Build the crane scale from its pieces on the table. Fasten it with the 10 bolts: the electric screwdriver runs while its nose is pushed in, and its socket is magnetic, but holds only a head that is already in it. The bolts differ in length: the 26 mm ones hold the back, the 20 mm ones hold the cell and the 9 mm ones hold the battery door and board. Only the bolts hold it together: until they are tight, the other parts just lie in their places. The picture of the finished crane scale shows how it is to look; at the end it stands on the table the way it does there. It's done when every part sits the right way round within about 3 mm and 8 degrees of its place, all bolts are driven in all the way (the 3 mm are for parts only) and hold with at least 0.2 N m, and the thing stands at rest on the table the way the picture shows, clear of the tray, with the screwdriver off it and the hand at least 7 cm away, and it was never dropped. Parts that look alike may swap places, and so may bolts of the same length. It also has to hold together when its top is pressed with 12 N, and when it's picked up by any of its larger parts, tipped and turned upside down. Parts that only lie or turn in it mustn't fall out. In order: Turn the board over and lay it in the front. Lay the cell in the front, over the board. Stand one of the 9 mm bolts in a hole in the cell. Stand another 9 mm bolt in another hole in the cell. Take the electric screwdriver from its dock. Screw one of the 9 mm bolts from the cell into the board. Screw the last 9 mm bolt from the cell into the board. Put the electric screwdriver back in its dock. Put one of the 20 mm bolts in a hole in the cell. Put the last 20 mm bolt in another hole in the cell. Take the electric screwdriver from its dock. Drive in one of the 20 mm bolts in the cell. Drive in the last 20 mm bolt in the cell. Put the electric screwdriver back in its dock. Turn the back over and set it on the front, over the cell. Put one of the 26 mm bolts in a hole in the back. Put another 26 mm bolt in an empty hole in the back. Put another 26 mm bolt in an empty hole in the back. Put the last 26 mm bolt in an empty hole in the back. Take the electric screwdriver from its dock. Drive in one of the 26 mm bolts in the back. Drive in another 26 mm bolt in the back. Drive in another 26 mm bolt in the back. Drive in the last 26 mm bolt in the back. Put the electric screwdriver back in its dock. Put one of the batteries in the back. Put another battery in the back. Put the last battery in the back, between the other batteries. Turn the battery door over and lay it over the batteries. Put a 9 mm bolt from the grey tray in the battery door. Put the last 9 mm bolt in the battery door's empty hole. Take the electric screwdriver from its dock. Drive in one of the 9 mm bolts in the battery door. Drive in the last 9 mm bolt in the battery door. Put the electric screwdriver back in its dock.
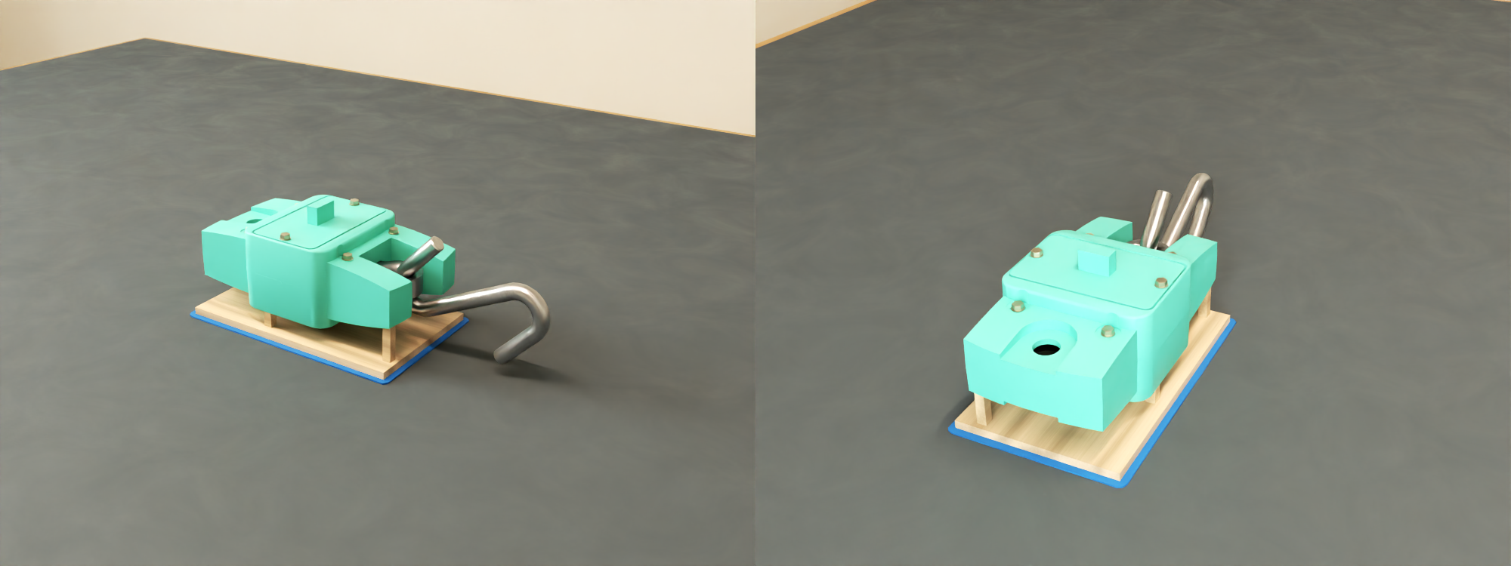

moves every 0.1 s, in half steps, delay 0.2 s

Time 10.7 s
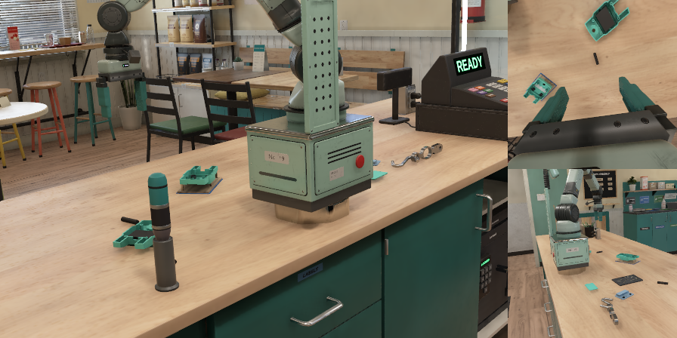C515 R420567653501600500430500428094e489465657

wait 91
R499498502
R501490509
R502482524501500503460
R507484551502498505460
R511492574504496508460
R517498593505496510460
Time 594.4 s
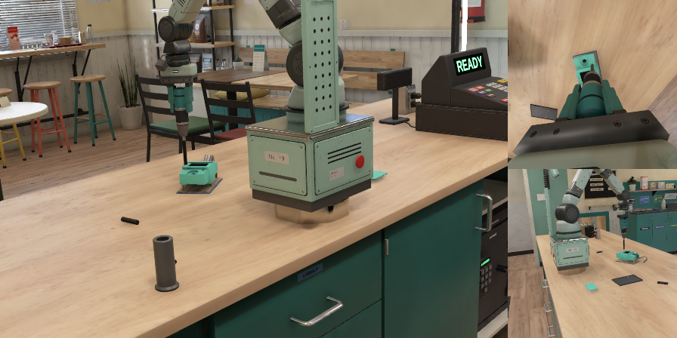C515 R448579718500600500403500525036e495464681

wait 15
R502498501
R501500503
R499502502
R499504502
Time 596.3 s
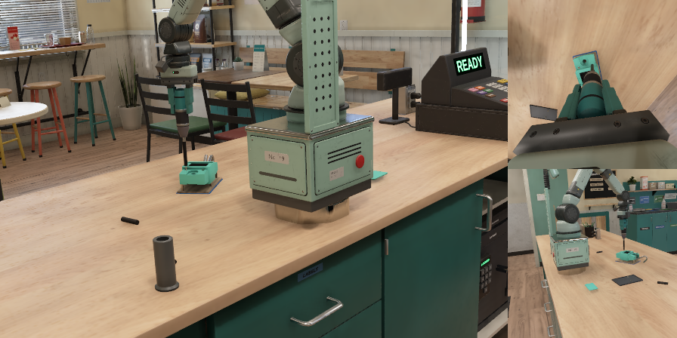C515 R448580718500600500403500525036e495465682

R500502500
R499500497
R499498497
R501498498
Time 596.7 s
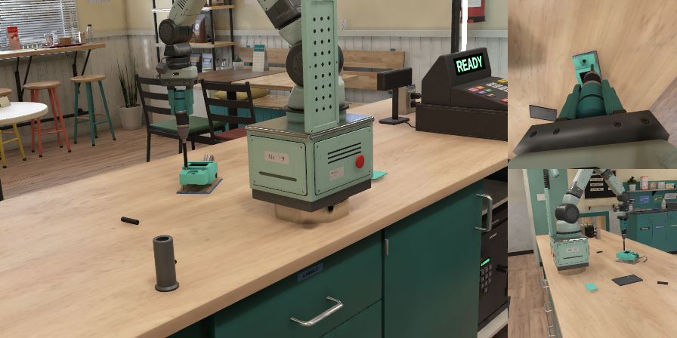C515 R448581718500600500403500525036e494465682

R503498499
R502500501
R501500503
R501500504
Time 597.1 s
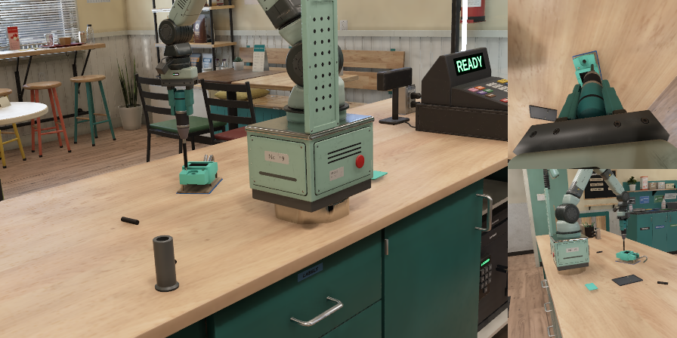C515 R448581718500600500403499525036e494465682

hold
R497502501
hold
R499502497
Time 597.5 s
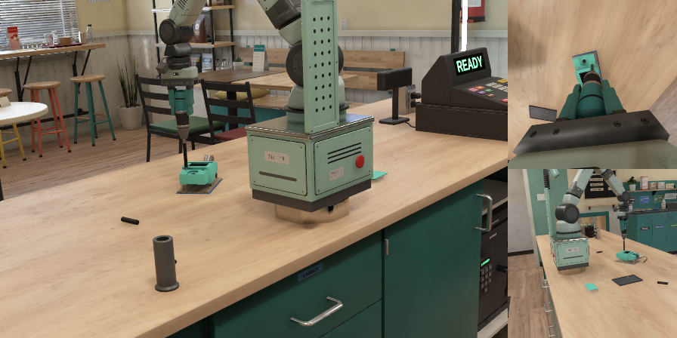C515 R448581718500600500403500525036e494465682

hold
R501504498
R500506500
R500508500
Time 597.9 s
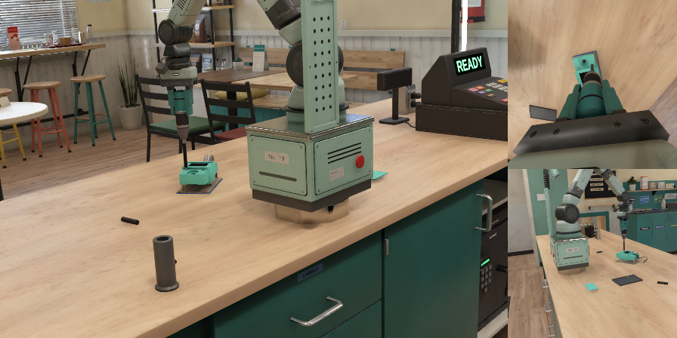C515 R448581718500600500403500525036e494465682

hold
R500508500
hold
hold
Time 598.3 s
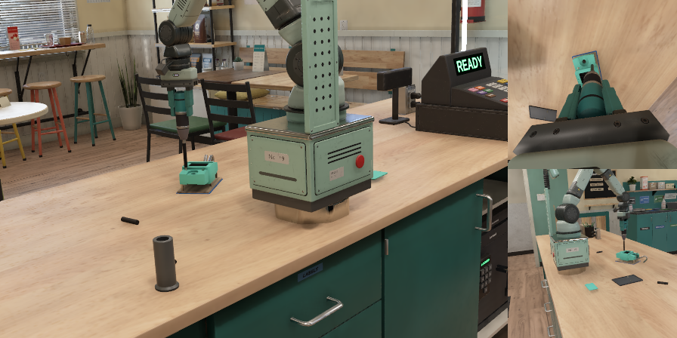C515 R448582718500600500403500525036e494466682

R500506500
hold
hold
hold
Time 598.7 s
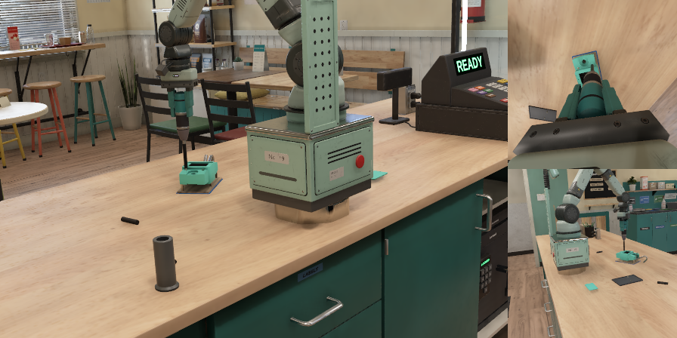C515 R448582718500600500403500525036e493466682

hold
hold
hold
hold
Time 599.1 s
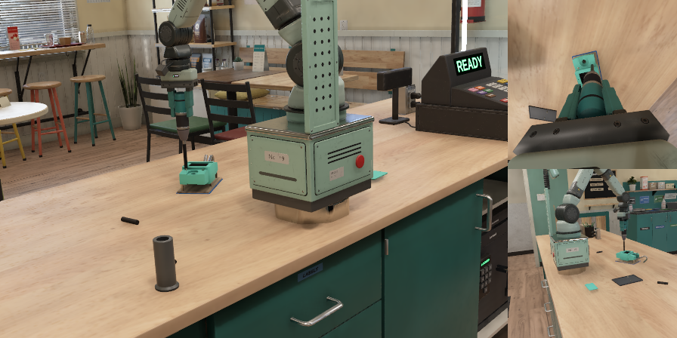C515 R448582718500600500403500525036e493466683

R500506500
hold
R500506500
hold
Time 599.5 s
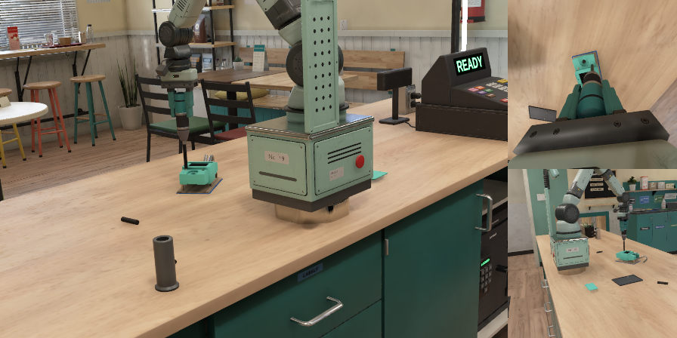C515 R448583718500600500403500525036e493466683

R500506500
R500506500
hold
hold
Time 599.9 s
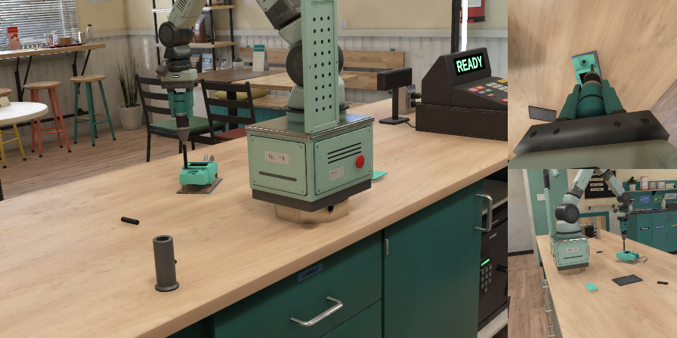C515 R448583718500600500403500525036e493466683

hold
hold
hold
hold
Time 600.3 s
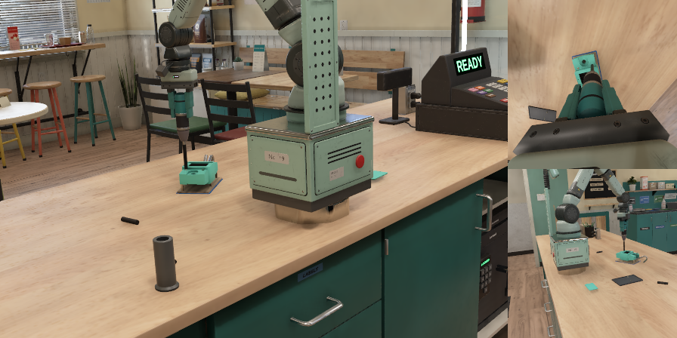C515 R448583718500600500403500525036e493466683

R500506500
hold
R500506500
hold
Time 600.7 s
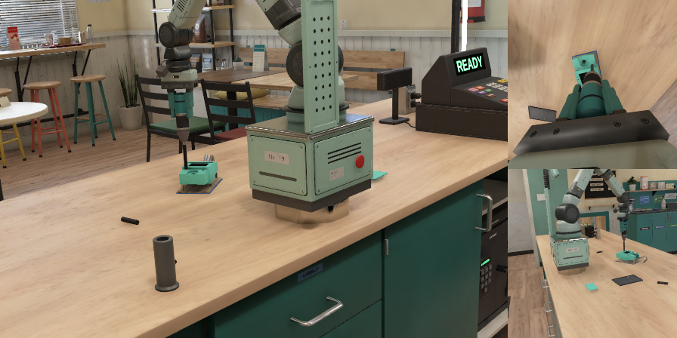C515 R448583718500600500403500525036e493466683

hold
R501506498
hold
hold
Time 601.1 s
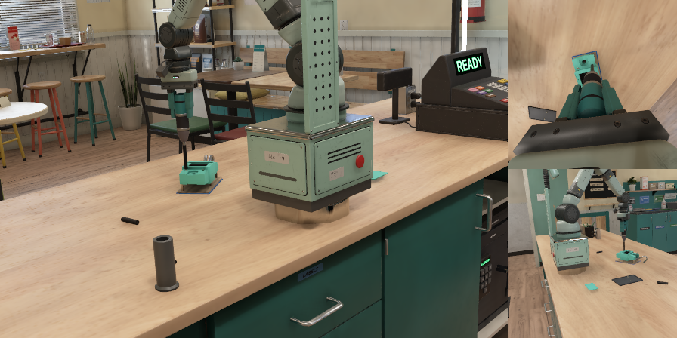C515 R448583718500600500403500525036e493466683

R500506500
hold
hold
R500506500
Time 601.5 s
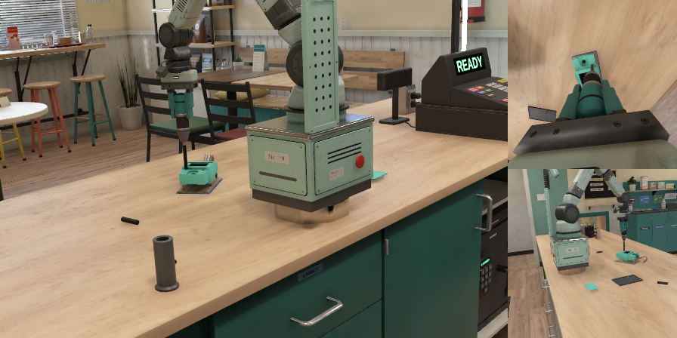C515 R448583718500600500403500525036e493466683

hold
hold
hold
R500506500
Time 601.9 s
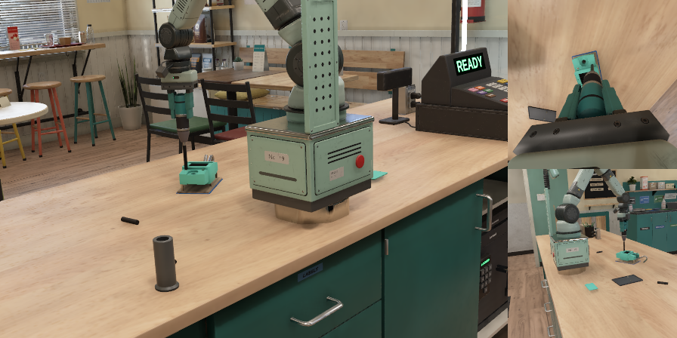C515 R448584718500600500403500525036e493466683

hold
hold
hold
hold
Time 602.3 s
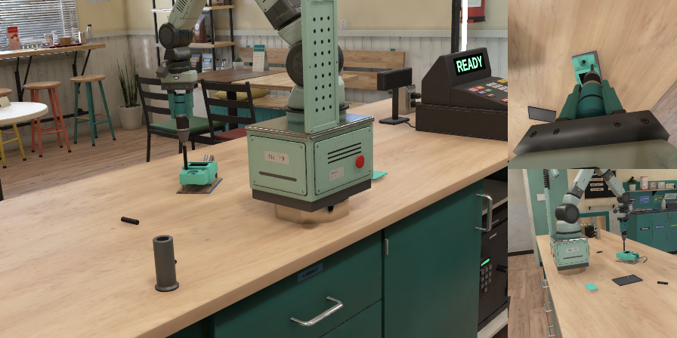C515 R448584718500600500403500525036e493466683

R500506500
hold
hold
R501506498
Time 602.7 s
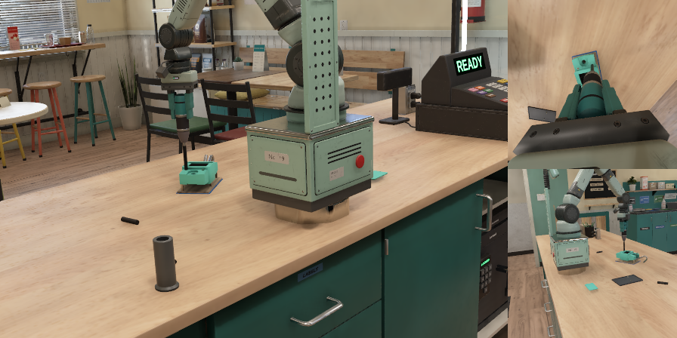C515 R448584718500600500403500525036e493466683

hold
hold
R500506500
hold
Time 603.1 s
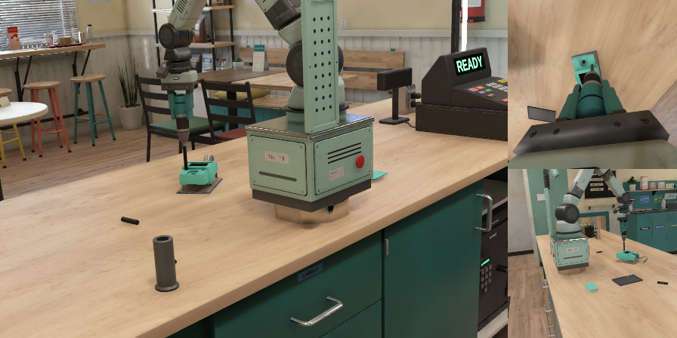C515 R448584718500600500403500524036e493466683

hold
R500506500
hold
R500508500
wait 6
R500500500
R500486500
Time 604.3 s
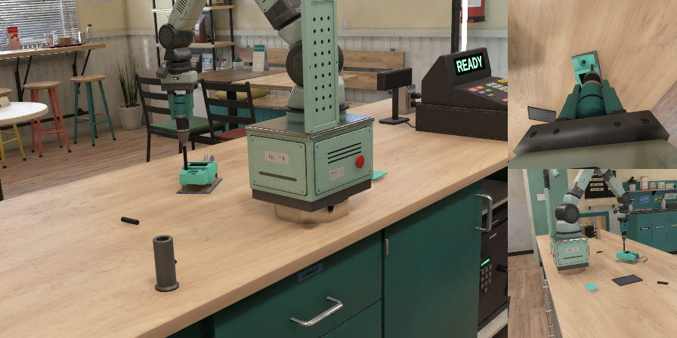C515 R448584718500600500403500524036e492467683

R500482500
R498488499
hold
R500496500
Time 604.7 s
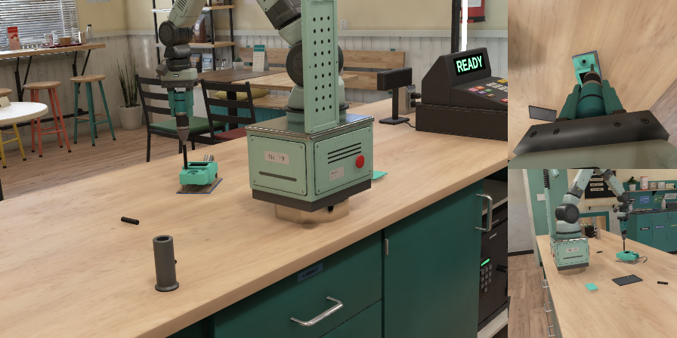C515 R448582718500600500403500525036e494466682

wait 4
R500492500
R500482500
R511476498
R532478493
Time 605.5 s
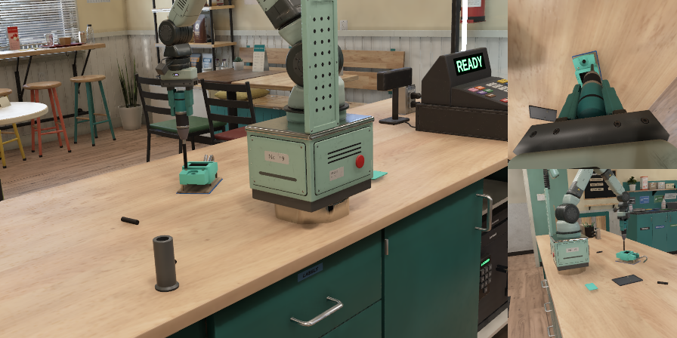C515 R448582718500600500403500525036e494465682

R546488489
R551498489
R541506492
R527514495
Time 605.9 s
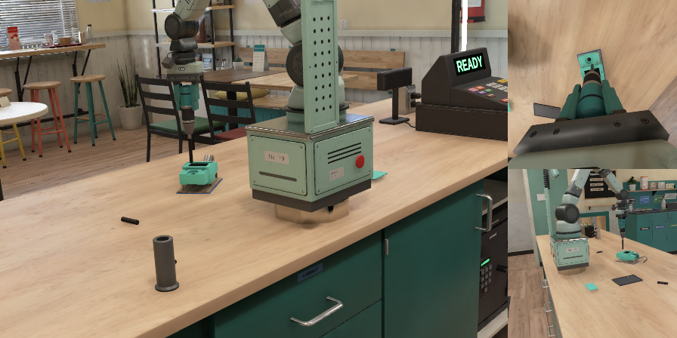C515 R454578717500600500403499525036e500462680

R511516498
R505514498
R500506500
hold
